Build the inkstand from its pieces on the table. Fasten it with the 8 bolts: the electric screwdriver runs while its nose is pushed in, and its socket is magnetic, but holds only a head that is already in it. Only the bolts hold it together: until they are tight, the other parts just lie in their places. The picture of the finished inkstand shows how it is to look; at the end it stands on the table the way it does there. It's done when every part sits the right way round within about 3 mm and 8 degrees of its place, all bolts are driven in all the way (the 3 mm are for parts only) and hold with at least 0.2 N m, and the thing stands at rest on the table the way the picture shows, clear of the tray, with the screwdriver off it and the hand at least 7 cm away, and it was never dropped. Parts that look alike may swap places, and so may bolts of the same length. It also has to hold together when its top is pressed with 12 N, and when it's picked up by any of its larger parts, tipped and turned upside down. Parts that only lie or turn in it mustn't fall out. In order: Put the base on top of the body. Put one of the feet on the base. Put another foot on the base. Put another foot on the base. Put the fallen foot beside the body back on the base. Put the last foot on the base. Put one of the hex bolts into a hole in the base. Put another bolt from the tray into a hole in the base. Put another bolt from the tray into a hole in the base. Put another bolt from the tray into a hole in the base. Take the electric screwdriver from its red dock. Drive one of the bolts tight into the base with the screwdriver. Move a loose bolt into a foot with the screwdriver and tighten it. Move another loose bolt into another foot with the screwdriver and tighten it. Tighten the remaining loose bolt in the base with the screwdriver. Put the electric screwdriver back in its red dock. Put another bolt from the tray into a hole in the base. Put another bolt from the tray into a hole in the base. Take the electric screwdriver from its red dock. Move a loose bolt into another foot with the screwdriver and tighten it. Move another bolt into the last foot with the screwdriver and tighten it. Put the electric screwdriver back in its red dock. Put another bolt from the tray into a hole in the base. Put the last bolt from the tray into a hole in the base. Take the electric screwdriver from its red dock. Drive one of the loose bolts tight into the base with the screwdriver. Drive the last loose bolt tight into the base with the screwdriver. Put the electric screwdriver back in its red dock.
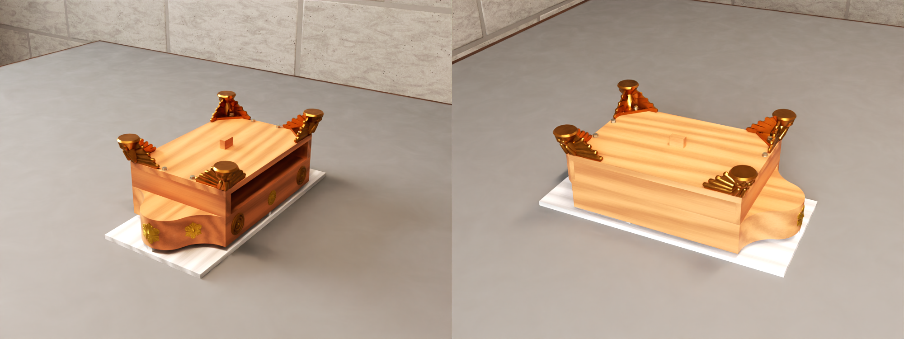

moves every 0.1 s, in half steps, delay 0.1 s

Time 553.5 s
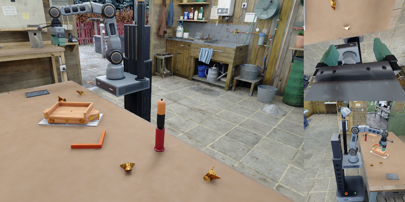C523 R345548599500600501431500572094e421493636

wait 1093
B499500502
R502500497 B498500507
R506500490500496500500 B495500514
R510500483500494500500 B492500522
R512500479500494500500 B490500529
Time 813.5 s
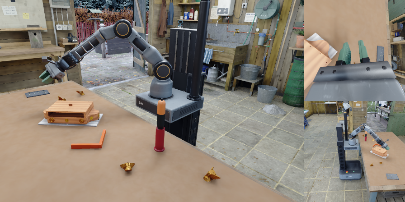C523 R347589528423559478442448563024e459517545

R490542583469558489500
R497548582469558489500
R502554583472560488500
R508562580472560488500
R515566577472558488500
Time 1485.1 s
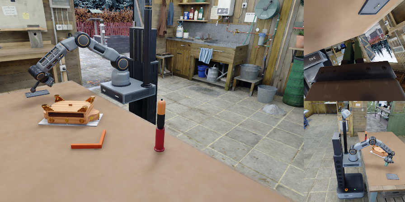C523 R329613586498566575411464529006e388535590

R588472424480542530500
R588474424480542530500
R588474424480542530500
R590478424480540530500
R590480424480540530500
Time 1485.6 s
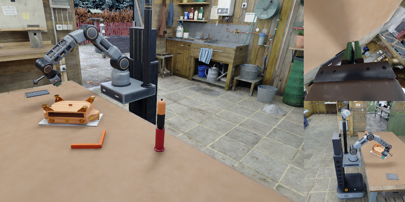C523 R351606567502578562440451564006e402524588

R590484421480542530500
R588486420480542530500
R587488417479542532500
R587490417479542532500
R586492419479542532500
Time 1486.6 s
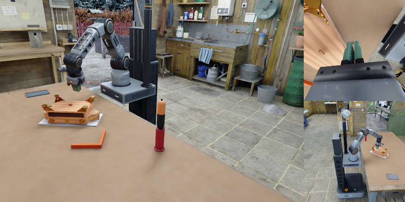C523 R397602526485594532526472592006e427516582

R583506424478540529500
R577508427479536527500
R564512440484530523500
R550520455487524518500
R533528473491516511500
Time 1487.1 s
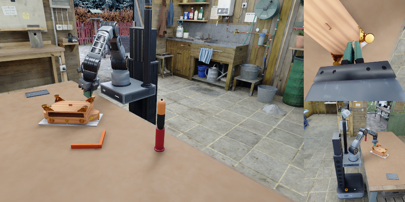C523 R415604510472593523556496582006e436521575

R518532485494508506500
R506532494
R500528500
R497520501
R499512502
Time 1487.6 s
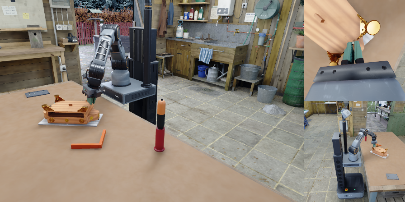C523 R417612508470593522559500580006e437524571

hold
R500502500
hold
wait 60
R502504501
R503508502
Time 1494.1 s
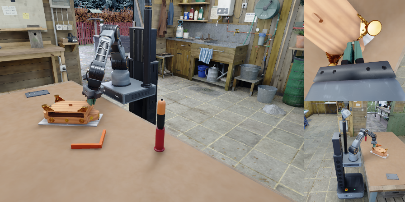C523 R417613508470593522559500581006e437524571

R503510502
R502508501
R500506500
R500506500
R500504500
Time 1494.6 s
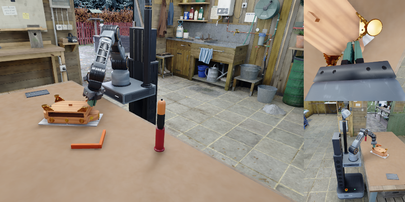C523 R418615508470593522559500581006e437525570

R500506500
hold
R500504500
hold
hold
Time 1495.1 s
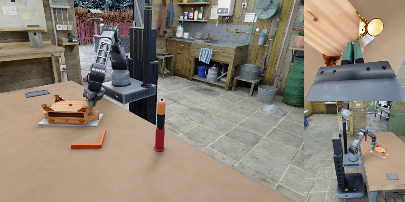C523 R418616508470593522559500581006e437525570

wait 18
R500500500500500500514
R500500500500500500505
hold
hold
R498500499
hold
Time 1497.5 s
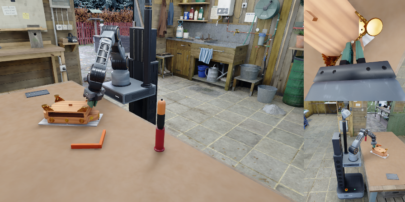C523 R418616508470593522559500581010e437525570

hold
hold
hold
hold
hold
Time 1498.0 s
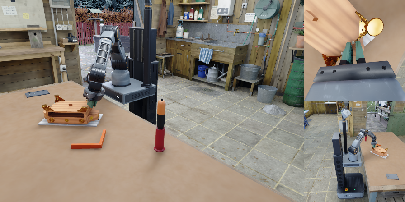C523 R418616508470593522559500581011e437525570

hold
hold
hold
hold
hold
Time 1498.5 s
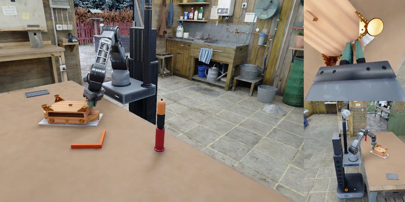C523 R418616508470593522559500581011e437525570

hold
hold
hold
hold
hold
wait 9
